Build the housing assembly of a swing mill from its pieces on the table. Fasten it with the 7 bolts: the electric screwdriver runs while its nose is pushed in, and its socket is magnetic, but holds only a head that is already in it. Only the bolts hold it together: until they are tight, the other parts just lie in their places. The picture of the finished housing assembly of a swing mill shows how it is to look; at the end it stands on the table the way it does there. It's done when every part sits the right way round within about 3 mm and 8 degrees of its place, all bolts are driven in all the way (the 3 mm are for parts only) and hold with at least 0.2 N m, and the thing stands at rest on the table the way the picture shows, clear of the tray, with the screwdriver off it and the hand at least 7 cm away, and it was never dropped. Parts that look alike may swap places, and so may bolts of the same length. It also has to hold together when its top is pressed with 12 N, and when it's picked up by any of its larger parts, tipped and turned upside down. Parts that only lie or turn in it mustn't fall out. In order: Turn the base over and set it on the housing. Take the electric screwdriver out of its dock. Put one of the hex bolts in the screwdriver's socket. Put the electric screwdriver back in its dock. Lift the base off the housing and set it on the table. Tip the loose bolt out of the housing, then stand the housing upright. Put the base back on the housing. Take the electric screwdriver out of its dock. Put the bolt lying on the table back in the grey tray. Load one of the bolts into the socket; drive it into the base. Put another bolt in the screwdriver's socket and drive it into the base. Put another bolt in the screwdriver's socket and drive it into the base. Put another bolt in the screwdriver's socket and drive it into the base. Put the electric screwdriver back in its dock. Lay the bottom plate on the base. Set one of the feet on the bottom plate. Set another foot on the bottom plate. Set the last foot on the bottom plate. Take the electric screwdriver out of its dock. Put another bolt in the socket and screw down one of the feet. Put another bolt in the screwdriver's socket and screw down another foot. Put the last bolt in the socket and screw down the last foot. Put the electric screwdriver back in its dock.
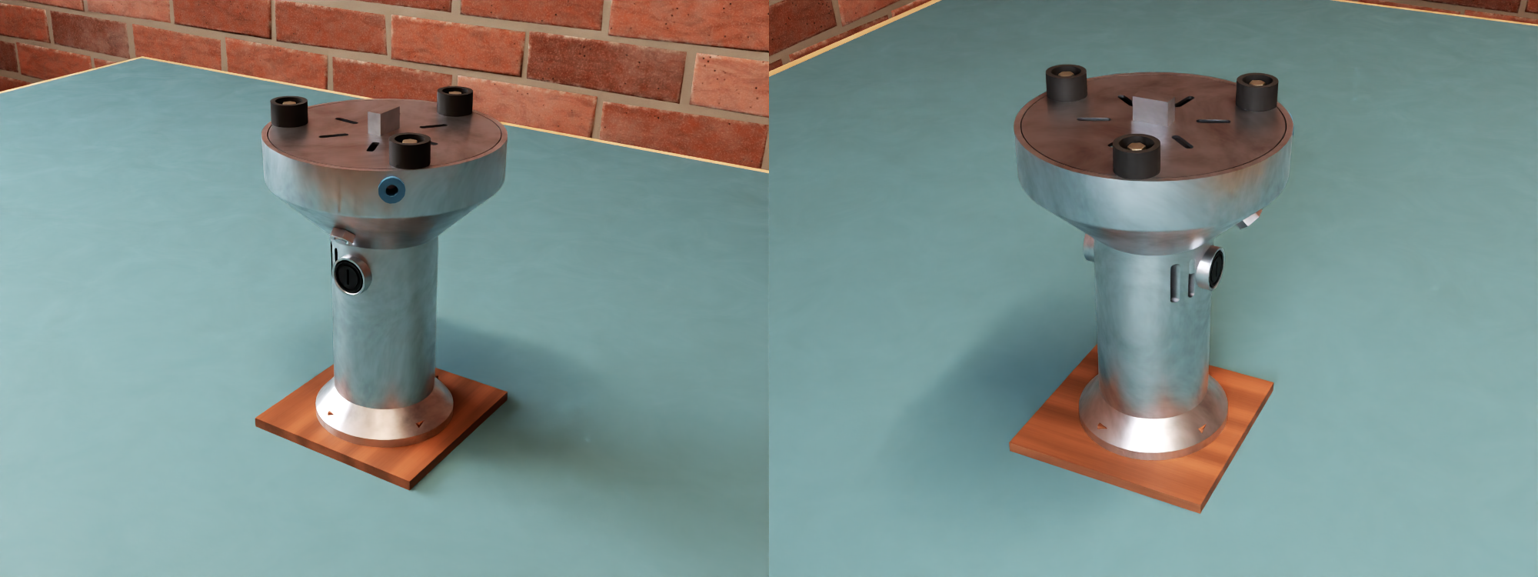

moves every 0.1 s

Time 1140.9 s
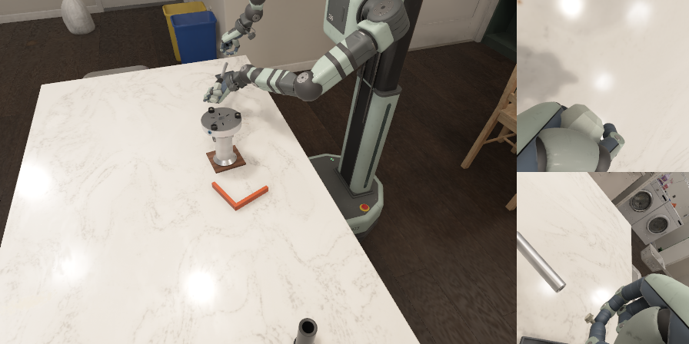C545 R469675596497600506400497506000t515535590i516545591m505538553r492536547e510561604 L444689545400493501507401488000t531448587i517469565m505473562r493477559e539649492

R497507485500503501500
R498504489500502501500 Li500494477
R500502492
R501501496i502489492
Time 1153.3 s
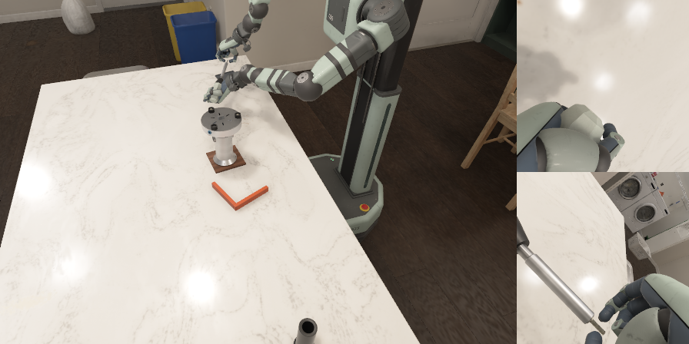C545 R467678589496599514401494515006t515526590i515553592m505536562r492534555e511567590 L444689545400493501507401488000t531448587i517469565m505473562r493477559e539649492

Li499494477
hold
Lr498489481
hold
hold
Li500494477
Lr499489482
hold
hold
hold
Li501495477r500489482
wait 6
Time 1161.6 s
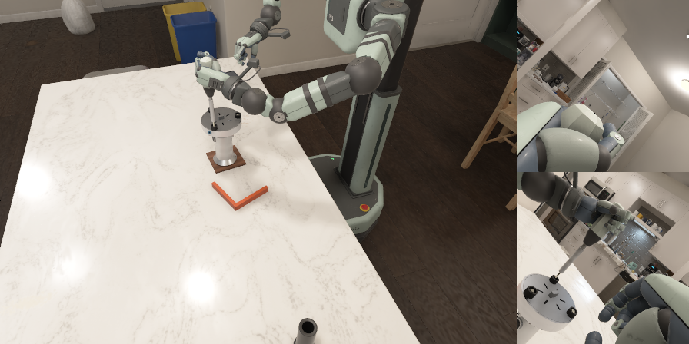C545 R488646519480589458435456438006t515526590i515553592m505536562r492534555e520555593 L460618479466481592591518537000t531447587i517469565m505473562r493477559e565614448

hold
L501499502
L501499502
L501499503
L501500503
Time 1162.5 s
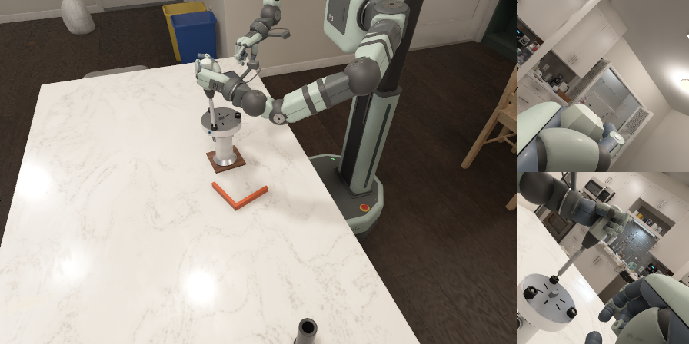C545 R488646519480589458435456438006t515526590i515553592m505536562r492534555e520555593 L460619480466481592591518537000t531447587i517469565m505473562r493477559e564615448

L501500501m500489483
L501501501
L501500502
L501500502
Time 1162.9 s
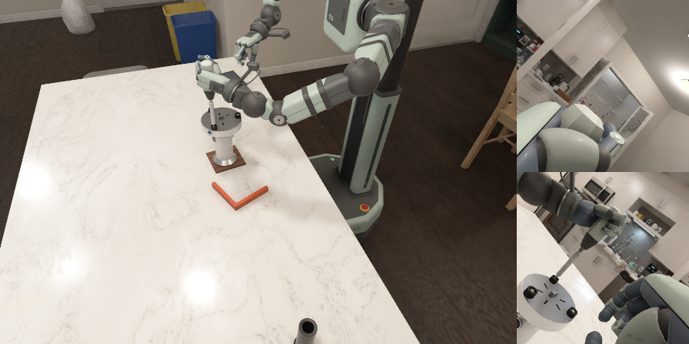C545 R488646519480589458435456438006t515526590i515553592m505536562r492534555e520555593 L460620479466481592591518537000t531447587i517469565m505473562r493477559e564616448

L501500502
hold
L501499502
L501500502
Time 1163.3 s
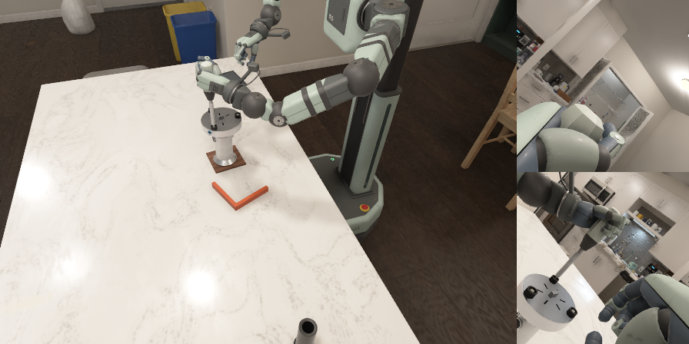C545 R488646519480589458435456438006t515526590i515553592m505536562r492534555e520555593 L460621479466481592591518537000t531447587i517469565m505473562r493477559e564616449

hold
L502500501
L502500501r500488483
L502501502m500488483
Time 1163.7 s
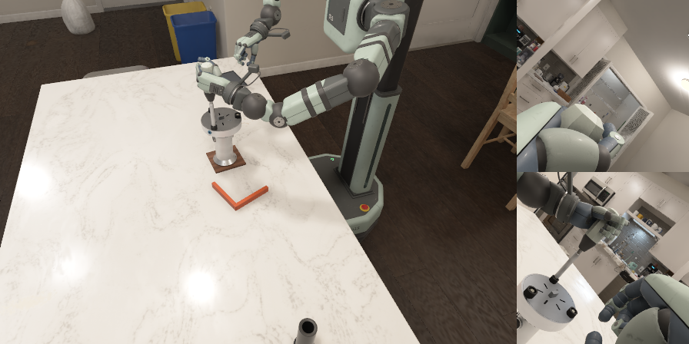C545 R488646519480589458435456438006t515526590i515553592m505536562r492534555e520555593 L460622479466481592591518537000t531447587i517469565m505473562r493477559e564616449

hold
L501498502
hold
hold
Lr499489483
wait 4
Lr499489483
hold
hold
hold
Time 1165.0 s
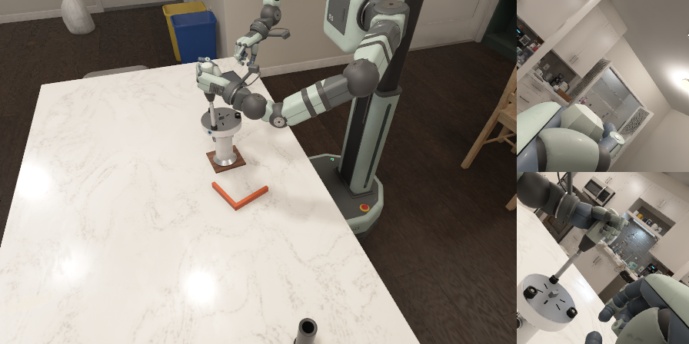C545 R488646519480589458435456438006t515526590i515553592m505536562r492534555e520555593 L460622479466481592591518537000t531447587i517469565m505473562r493477559e564616449

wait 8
Lr498489483
Li499494477
L501498503
hold
L501498503r499489483
hold
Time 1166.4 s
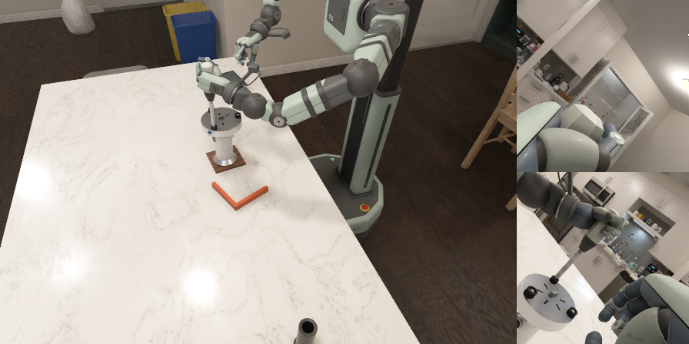C545 R488646519480589458435456438006t515526590i515553592m505536562r492534555e520555593 L460622480466481592591518537000t531447587i516469565m505473562r492477559e564616449

L501499503i500494478
Li500495477
Lr500489483
L501498501i501495477
L501499500
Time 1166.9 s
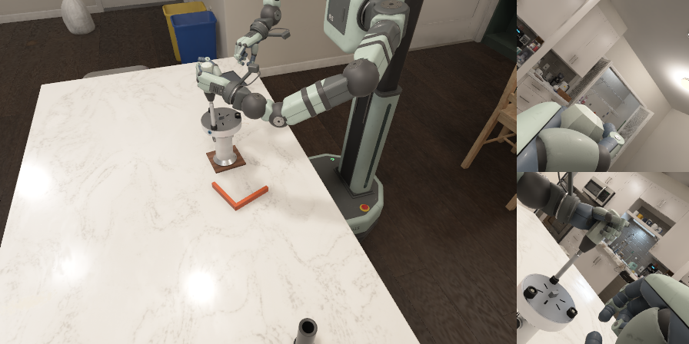C545 R488646519480589458435456438006t515526590i515553592m505536562r492534555e520555593 L460622480466481592591518537000t531447587i516469565m505473562r493477559e564616449

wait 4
L501499501
hold
hold
L501500502i500494478
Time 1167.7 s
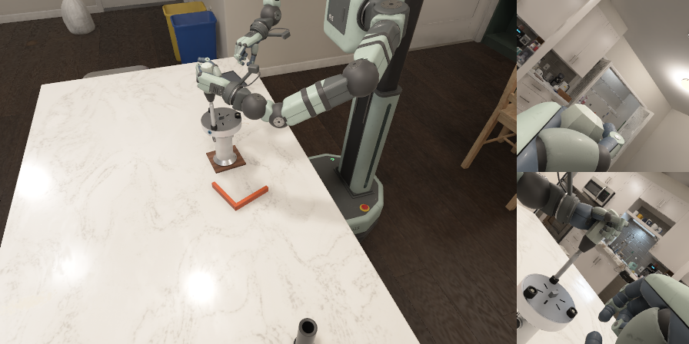C545 R488646519480589458435456438006t515526590i515553592m505536562r492534555e520555593 L460622480466481592591518537000t531447587i517469565m505473562r493477559e564617449

Li500494477
L501498501
L501498501
hold
Lr499489483
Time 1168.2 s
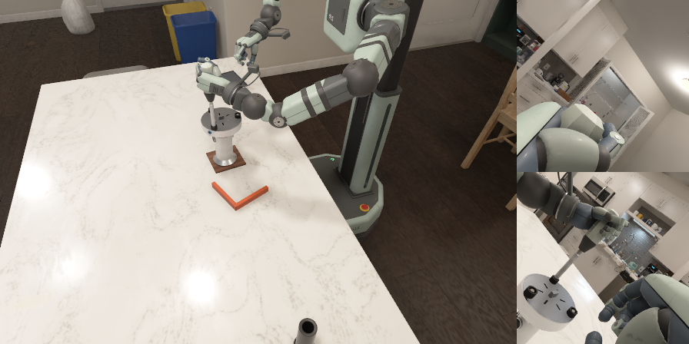C545 R488646519480589458435456438006t515526590i515553592m505536562r492534555e520555593 L460622480466481592591517537000t531447587i517469565m505473562r493477559e564617449

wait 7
Li499494477
hold
Lm499488483
hold
hold
Li500494478
Li500495477m500488483
hold
Lm501488483
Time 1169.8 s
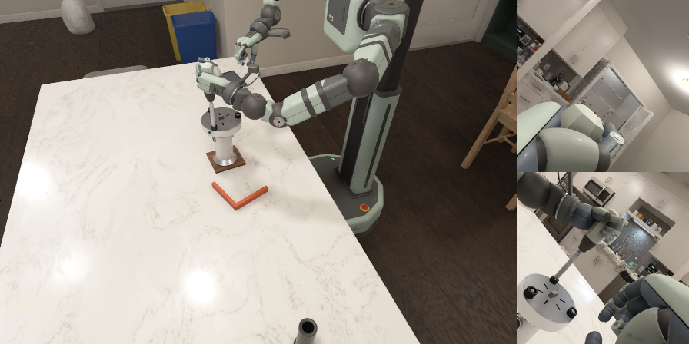C545 R488646519480589458435456438006t515526590i515553592m505536562r492534555e520555593 L460622480466481592591517537000t531447587i516469565m504473562r493477559e564617449

L501500502
L501502502i501495477
L501504501
L501505501
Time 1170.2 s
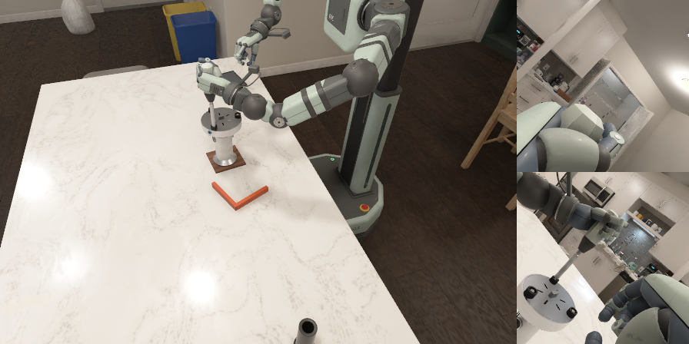C545 R488646519480589458435456438006t515526590i515553592m505536562r492534555e520555593 L461623480466481592591518537000t531447587i517469565m505473562r493477559e563617449

hold
L500505501
hold
L501504501
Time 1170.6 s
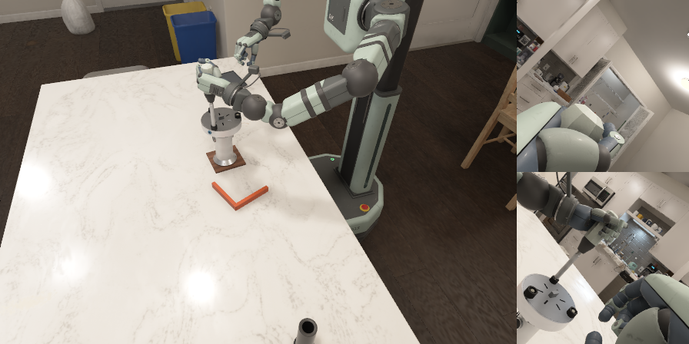C545 R488646519480589458435456438006t515526590i515553592m505536562r492534555e520555593 L460623480466481592591518537000t531447587i517469565m505473562r493477559e563617449

Li500494478
L501505500i500494477
hold
hold
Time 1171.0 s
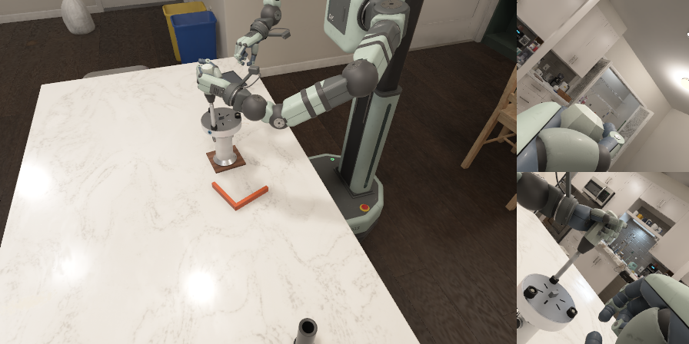C545 R488646519480589458435456438006t515526590i515553592m505536562r492534555e520555593 L461623480466481592591518537000t531447587i517469565m505473562r493476559e563617449

hold
Li499494477r498489482
hold
hold
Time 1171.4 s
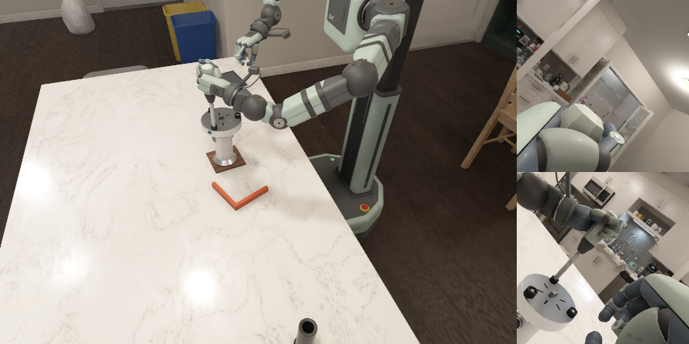C545 R488646519480589458435456438006t515526590i515553592m505536562r492534555e520555593 L461623480466481592591518537000t531447587i516469565m505473562r492477559e563617449

hold
Le491497505
Lr499489482
L500506501i500495477
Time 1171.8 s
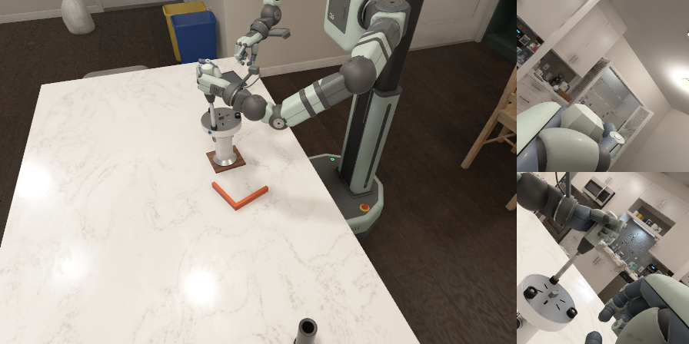C545 R488646519480589458435456438006t515526590i515553592m505536562r492534555e519555593 L461623480466481592591518537000t531447587i516469565m505473562r492477559e562615450

L501508501
L501508501
hold
L500509500r499489482
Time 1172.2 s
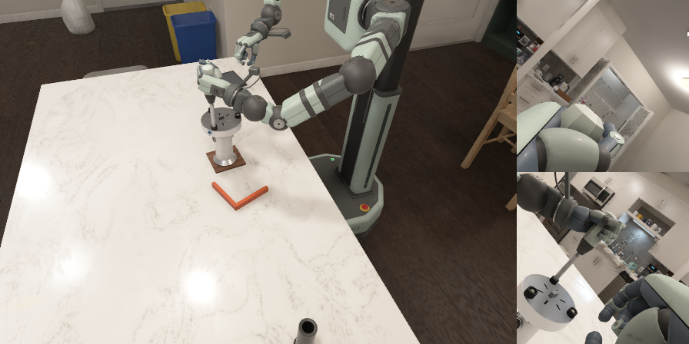C545 R488646519480589458435456438006t515526590i515553592m505536562r492534555e519555593 L461624480466482592591519537000t531447587i517469565m505473562r492477559e561616450

L500510500
Li500495477m499488483
L500510500
hold
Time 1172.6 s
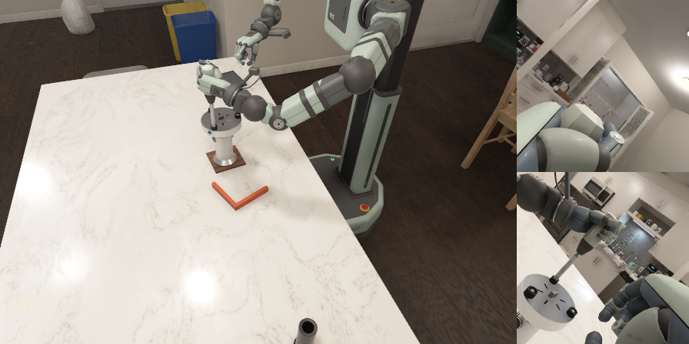C545 R488646519480589458435456438006t515526590i515553592m505536562r492534555e519555593 L461624480466482592591519537000t531447587i517469565m504473562r493477559e561616450

L500511499
hold
hold
hold
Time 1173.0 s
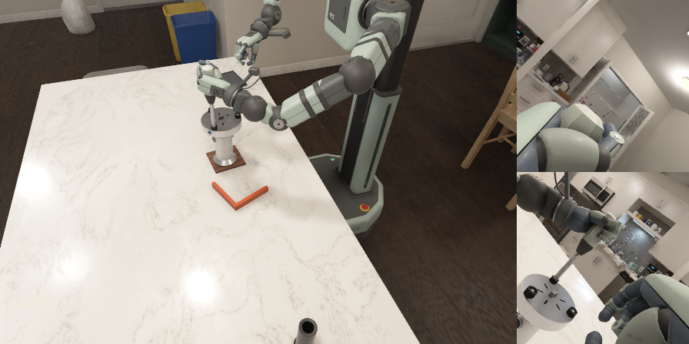C545 R488646520480589458435456438006t515526590i515553592m505536562r492534555e519555593 L461624480466482592591519537000t531447587i517469565m504473562r493477559e561616450

Lm500488483r500489482
hold
L501511500
Lr499489482
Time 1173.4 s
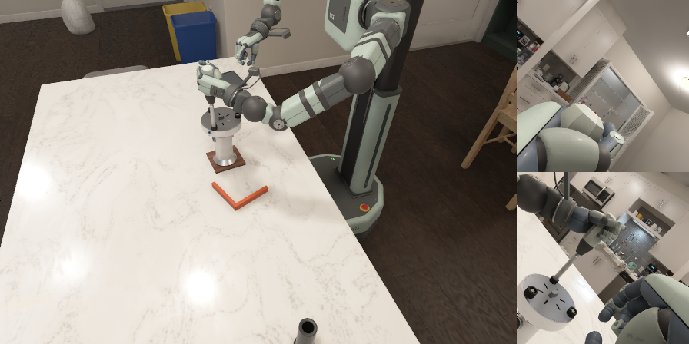C545 R488646519480589458435456438006t515526590i515553592m505536562r492534555e519555593 L461625480466482592591519537000t531447587i517469565m504473562r493476559e561616450

hold
hold
Lm500488483
L500511499
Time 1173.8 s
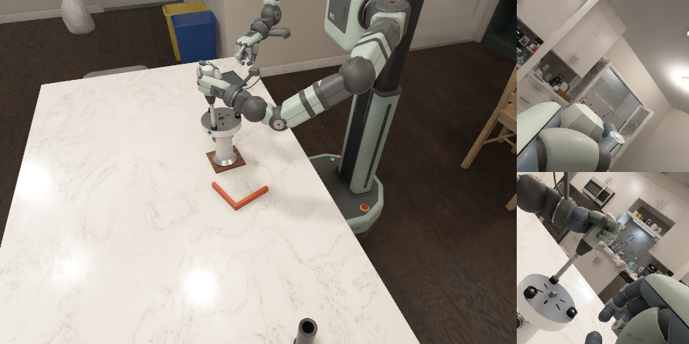C545 R488646519480589458435456438006t515526590i515553592m505536562r492534555e519555593 L461625480466482592591519537000t531447587i517469565m504473562r493477559e561616450

hold
hold
hold
L500511500
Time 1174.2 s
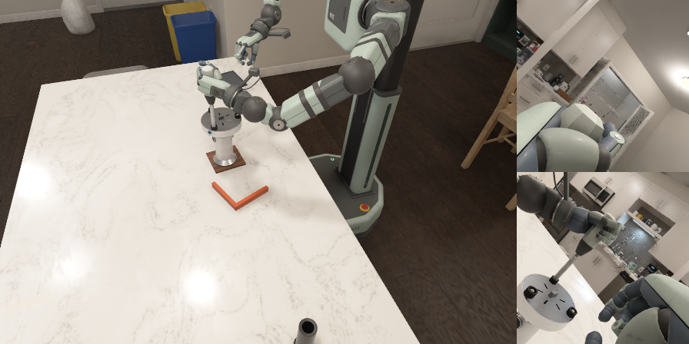C545 R488646519480589458435456438006t515526590i515553592m505536562r492534555e519555593 L461625480466482592591519537000t532447587i517469565m505473562r493477559e561617450

hold
Lr498489482
hold
hold
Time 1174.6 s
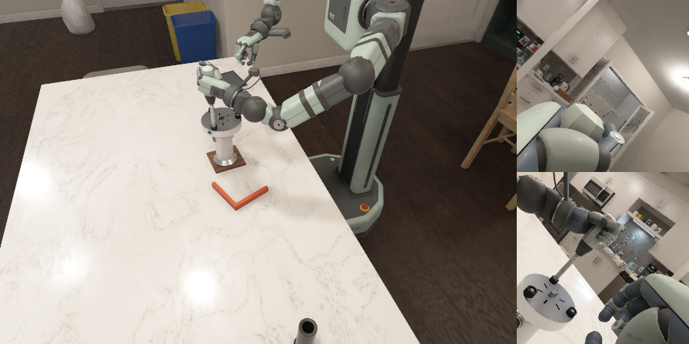C545 R488646519480589458435456438006t515526590i515553592m505536562r492534555e519555593 L460625480466482592591519537000t531447587i517469565m505473562r493477559e561617450

hold
L501511500
Lr499489482
Lm501488483e483500510
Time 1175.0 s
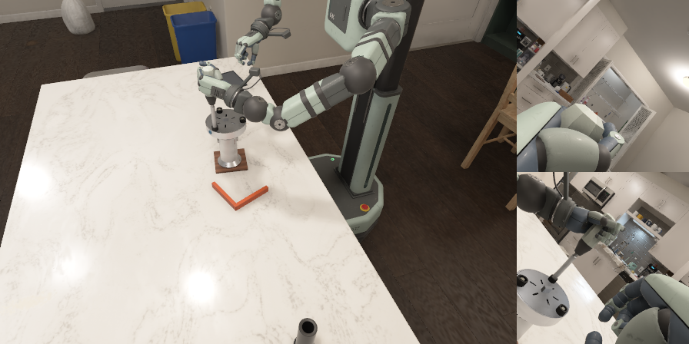C545 R488646519480589458435456438006t515526590i515553592m505536562r492534555e519555593 L461625480465483592591519538000t532447587i517469565m505473562r492477559e561616450

L500509500
L500504500
L500499501
L501495501m500488483
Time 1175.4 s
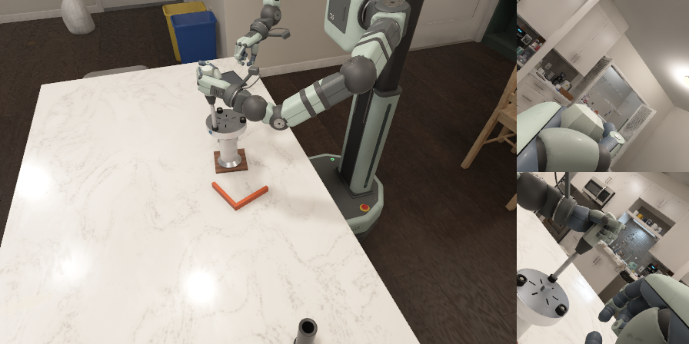C545 R488646519480589458435456438006t515526590i515553592m505536562r492534555e519555593 L460625480465483592591517537000t532447587i517469565m505473562r493477559e562615450

L501494502
L502493502
L502490502
hold
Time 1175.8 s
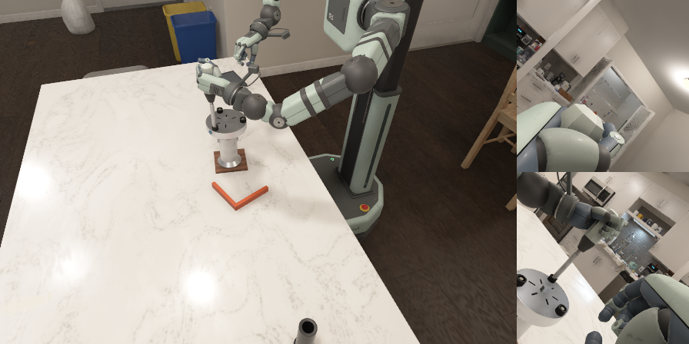C545 R487646519481589458435457438006t515526590i515553592m505536562r492534555e519555593 L460622479466481592591517537000t531447587i517469565m505473562r493477559e563614449

Lm500488483
hold
hold
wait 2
Lr500489482
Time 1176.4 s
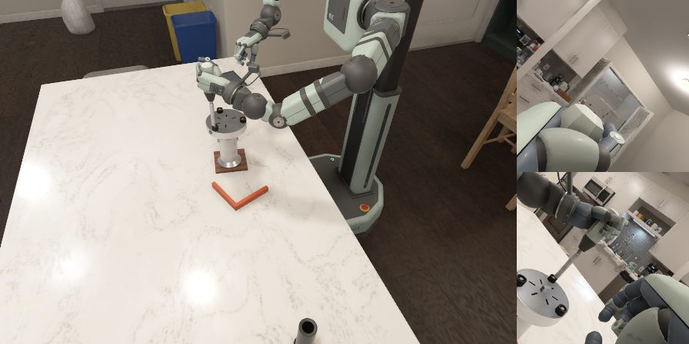C545 R488646519480589458435456438006t515526590i515553592m505536562r492534555e519555593 L461622480466481592591518537000t531447587i517469565m505473562r493477559e562614449

hold
hold
hold
hold
hold
hold
hold
hold
L501498502
hold
hold
Lr499489483
hold
hold
hold
hold
hold
hold
Lm499488483
hold
hold
hold
Lm500488483
hold
Lm501488483
hold
hold
hold
hold
Li501495477
hold
hold
hold
hold
Li500494478
Li500494477
hold
hold
hold
hold
hold
hold
hold
Li500494477
hold
hold
Lr499489483
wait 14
Li499494477
hold
hold
hold
Lm500488484
Li500494478
Li500495477
hold
hold
hold
Li501495477
hold
hold
hold
hold
hold
hold
Li500494478m500488483
Li500494477
hold
hold
hold
hold
hold
hold
hold
hold
hold
hold
hold
hold
hold
Li499494477
hold
hold
hold
hold
Li500494478
Li500495477
hold
hold
hold
Li501495477
hold
hold
hold
hold
hold
hold
Li500494478
Li500494477
Lm501489483
hold
hold
hold
hold
hold
R500499503 L501497502
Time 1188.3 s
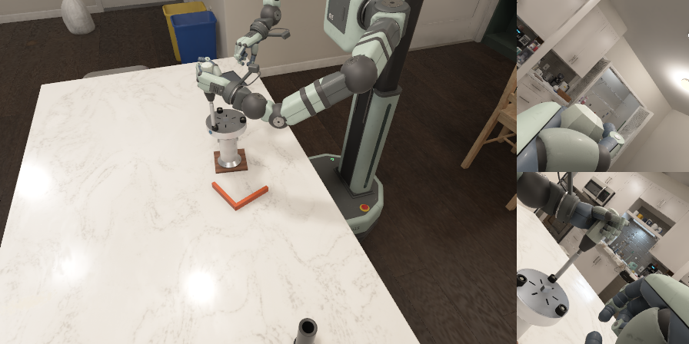C545 R488646519480589458435456438006t515526590i515553592m505536562r492534555e519555593 L461622480466481592591518537000t531447587i517469565m505473562r493477559e562614449

R498497509500500499500 L501494501
R494496518500500498500 L501490501
R490495528499500497500 L501485502
R485494536499501496500 L502485500499499500500m500489483
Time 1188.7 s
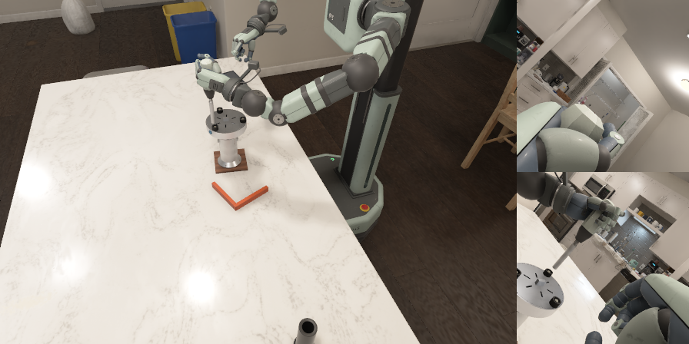C545 R485645526483589458434458438006t515526590i515553592m505536562r492534555e517554600 L460618479466481592591518537000t531447587i517469565m505473562r493477559e563612449

R481494541500501495500 L503490494500495502500
R481493542500500495500 L504498488501490503500
R483492544500500495500 L504505483501486503500i499494477
R484491546499501495500 L504510480501484503500
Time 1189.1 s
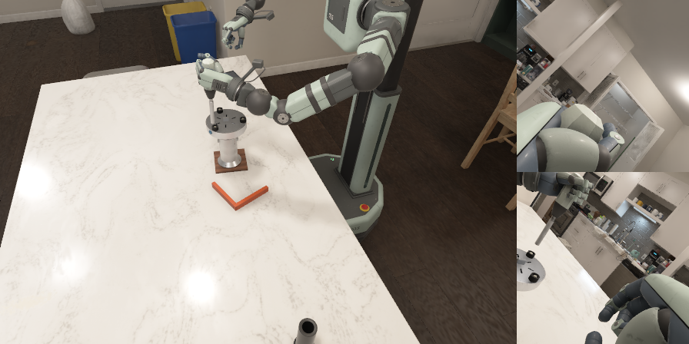C545 R476642544489590458430463438006t515526590i515553592m505536562r492534555e515553620 L461618474454478586584520550000t531447587i517469565m505473562r493477559e566612447

R484491545499501495500 L504513480501484502500
R482492543500500495500 L503513479500484502500
R481492543500500495500 L503512478500484501500
R480493544500501495500 L503512479500484500500i500494478
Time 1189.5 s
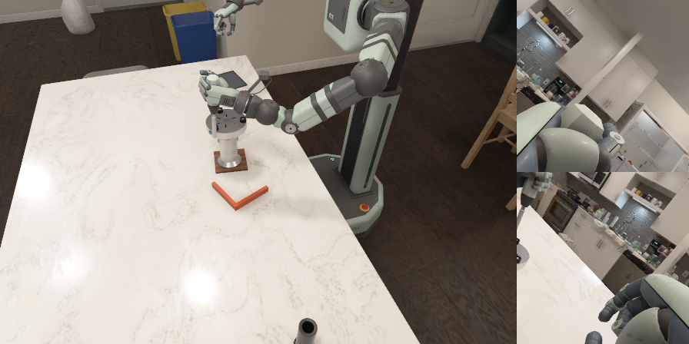C545 R469639561495590458428468439006t515526590i515553592m505536562r492534555e519554638 L461623464438476574571522567000t531447587i516469565m505473562r493477559e569616447

R483493543500501495500 L503510481500484500500i500495477
R484493542500501495500 L502508483500485499500
R484492541500501495500 L502507484500486498500
R483492542500501495500 L502507485500487498500
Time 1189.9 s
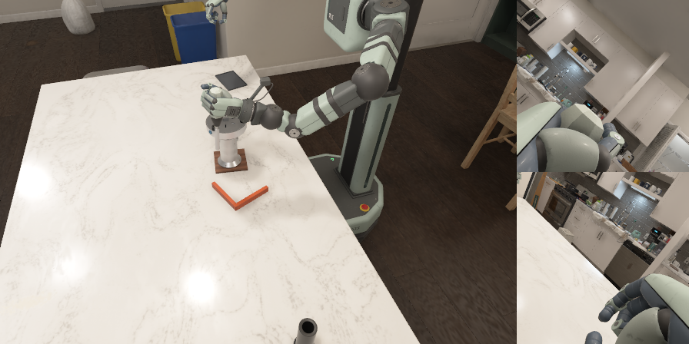C545 R460635581502590457424474440006t515526590i515553592m505536562r492534555e523556649 L462629454420476555551520583000t531447587i516469565m505473562r493477559e570618446

R483493543500501495500 L502507487500489498500i501495477
R485494541499501495500 L502507489500490498500
R486494537499500496500 L502506490499491498500
R488494532500500496500 L501505492499493498500
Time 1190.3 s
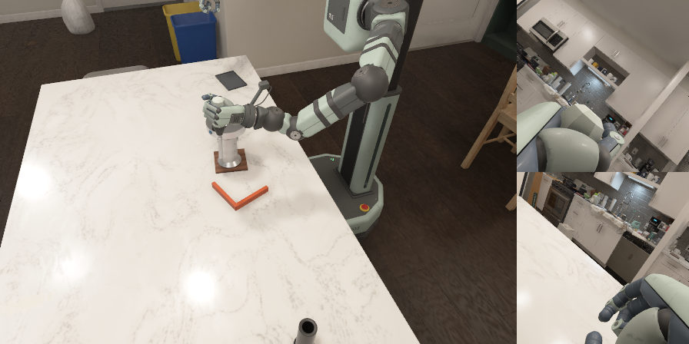C545 R454633597508590456422478441006t515526590i515553592m505536562r492534555e525560656 L462632448413478543539519590000t531447587i517469565m505473562r493477559e570620447

R490495526 L501503492500494498500m500489483
R492496520500501498500 L502502493500494498500
R495496515500501498500 L503501495500495498500
R497497510 L502500497500497498500i500494478
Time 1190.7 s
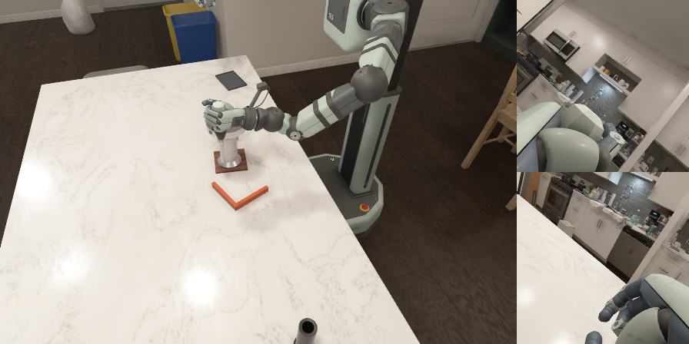C545 R449631608512589456421482442006t515526590i515553592m505536562r492534555e524562659 L462634444408480534531518593000t531447587i517469565m505473562r493477559e570620447

R499498505 L501499499i500494477
Li500494478
Li500494477
hold
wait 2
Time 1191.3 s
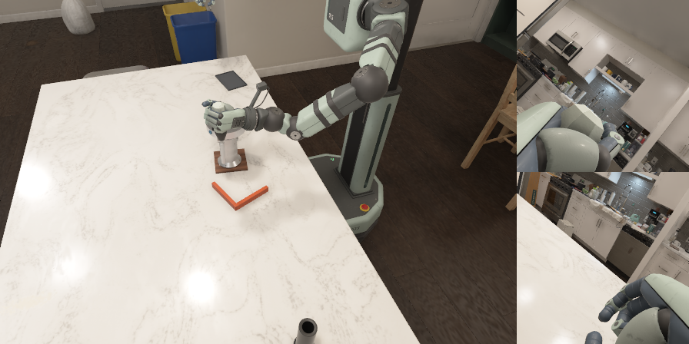C545 R448631610512589456420482442006t515526590i515553592m505536562r492534555e524563659 L462635443408481533530518594000t531447587i517469565m505473562r493477559e570620447

B500503500
Lr500488483 B499510500
B498518500
B497526500
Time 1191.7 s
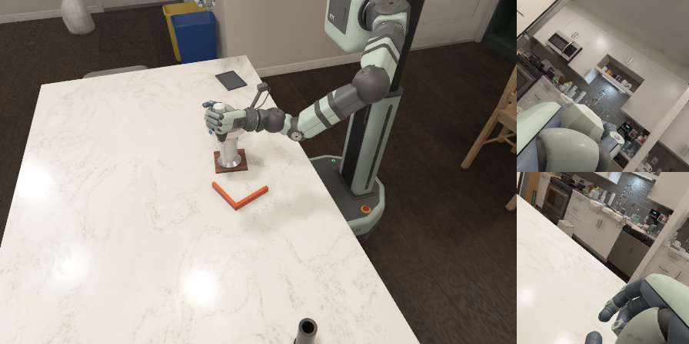C545 R449631607512589456420482442006t515526590i515553592m505536562r492534555e526563655 L463634441408481533530518594000t531447587i517469565m505473562r493477559e572620443

B496533500
B495540500
B495545499
B495551499
